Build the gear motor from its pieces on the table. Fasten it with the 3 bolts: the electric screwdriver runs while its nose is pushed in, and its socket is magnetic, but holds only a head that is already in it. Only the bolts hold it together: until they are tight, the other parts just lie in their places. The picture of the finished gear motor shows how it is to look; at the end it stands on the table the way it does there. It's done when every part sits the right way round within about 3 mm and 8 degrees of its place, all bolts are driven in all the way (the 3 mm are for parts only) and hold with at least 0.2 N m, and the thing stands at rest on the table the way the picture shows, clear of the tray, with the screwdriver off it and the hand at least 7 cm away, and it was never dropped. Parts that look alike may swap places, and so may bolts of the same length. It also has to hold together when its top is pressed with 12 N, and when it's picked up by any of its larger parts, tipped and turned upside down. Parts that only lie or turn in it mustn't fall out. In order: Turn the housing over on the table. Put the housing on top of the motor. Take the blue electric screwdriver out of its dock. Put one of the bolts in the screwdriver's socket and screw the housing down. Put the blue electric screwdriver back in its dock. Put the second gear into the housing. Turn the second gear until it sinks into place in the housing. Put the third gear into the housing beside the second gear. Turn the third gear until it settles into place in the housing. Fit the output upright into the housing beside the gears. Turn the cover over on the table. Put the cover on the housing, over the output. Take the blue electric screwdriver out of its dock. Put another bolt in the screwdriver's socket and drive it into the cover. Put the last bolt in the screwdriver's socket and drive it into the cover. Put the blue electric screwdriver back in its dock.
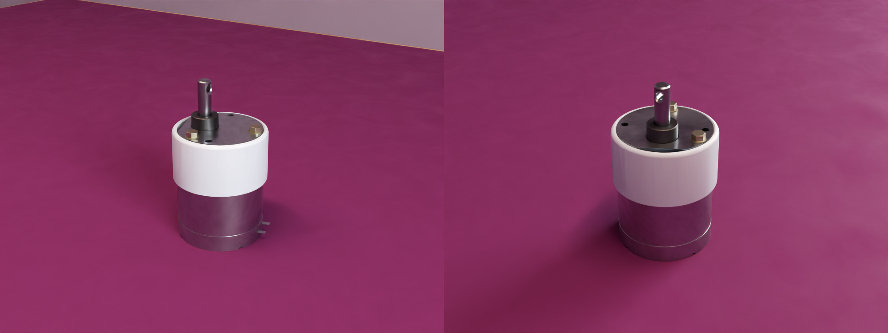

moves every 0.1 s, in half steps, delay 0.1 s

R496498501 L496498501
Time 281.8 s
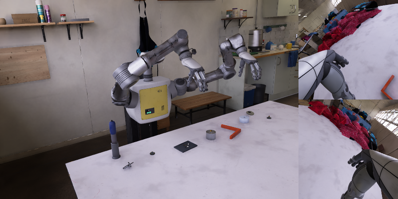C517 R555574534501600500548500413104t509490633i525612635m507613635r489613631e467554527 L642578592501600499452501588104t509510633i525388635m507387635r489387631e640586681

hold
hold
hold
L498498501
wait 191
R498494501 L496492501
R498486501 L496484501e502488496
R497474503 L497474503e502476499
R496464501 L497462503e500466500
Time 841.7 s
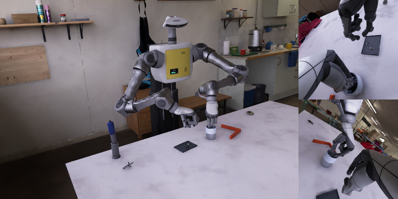C517 R552638554526597498596474488001t518538622i519564623m507547580r489543572e451621610 L580645570503599517514483598000t517459634i518444633m507451568r489454560e651585644

Lt501482493
Lt501482493
Lt501482493
Lt501482493
Lt501482493
Lt501482493
Lt501482493
Lt501482493
Lt501482493
Lt501482493
Lt501482493
Lt501482493
Lt501482493
Lt501482493
Lt501482493
Lt501482493
Lt501482493
Lt501482493
Lt501482493
Lt501482493
Lt501482493
Lt501482493
Lt501482493
Lt501482493
Lt501482493
Lt501482493
Lt501482493
Lt501482493
Lt501482493
Lt501482493
Lt501482493
Lt501482493
Lt501482493
Lt501482493
Lt501482493
Lt501482493
Lt501482493
Lt501482493
Lt501482493
Lt501482493
Lt501482493
Lt501482493
Lt501482493
Lt501482493
Lt501482493
Lt501482493
Lt501482493
Lt501482493
Lt501482493
Lt501482493
Lt501482493
Lt501482493
Lt501482493
Lt501482493
Lt501482493
Lt501482493
Lt501482493
Lt501482493
Lt501482493
Lt501482493
Lt501482493
Lt501482493
Lt501482493
Lt501482493
Lt501482493
Lt501482493
Lt501482493
Lt501482493
Lt501482493
L501500502t501482493
Lt501482493
L501498502t501482493
L503496503t501482493
Lt501483493
L500494503t501483493
L500494503t501483494
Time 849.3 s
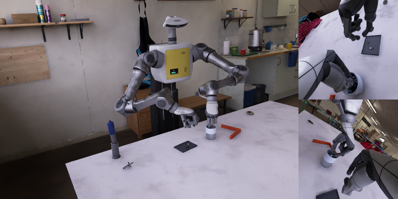C517 R552638554526597498596474488001t518538622i519564623m507547580r489543572e451621610 L580645570503599517514483598000t517459633i518444634m507451568r489454560e651585644

L501492504t501483494i503513494
L503492503t501483494
L501490502t500483494
L501488502t501484494i501514494
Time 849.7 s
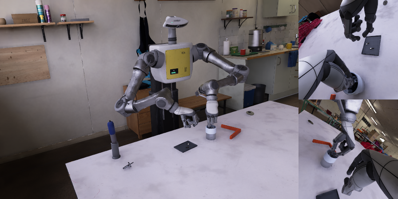C517 R552638554526597498596474488001t518538622i519564623m507547580r489543572e451621610 L580644570503599517514483598000t517458633i520443634m507451567r489454560e652585644

L500488503t500484494
L500484503t501484494
L500478503t501484494
L500474503t501484494
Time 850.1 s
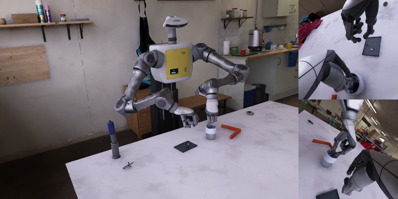C517 R552638554526597498596474488001t518538622i519564623m507547580r489543572e451621610 L580642570503599517514483598000t517458634i520443634m507451567r489454560e652583644

L500472503t501484494
L501476502t501484494
L501482502t501484494
L501490504502500499500t501484494
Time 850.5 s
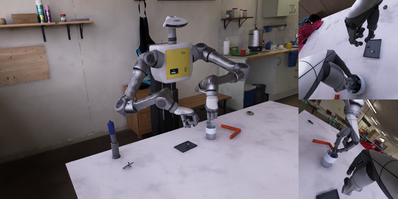C517 R552638554526597498596474488001t518538622i519564623m507547580r489543572e451621610 L580637570502599517514483598000t517458634i520443634m507451567r489454560e652581643

Lt501484494
L500498503t501484494i501515493
Lt502484494
L501498502t502484494
